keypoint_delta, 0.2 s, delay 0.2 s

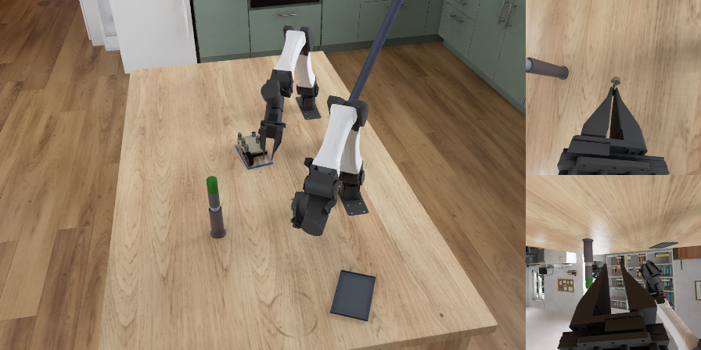R -17 942 1351, -15 56 -81, 99 13 -9, 22. L 57 959 1127, -43 77 46, 89 43 11, 4. Camera 1064, -2 60 80, 100 4 0

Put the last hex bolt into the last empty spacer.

R530505446521455469520464480 L497503545486487510495491507
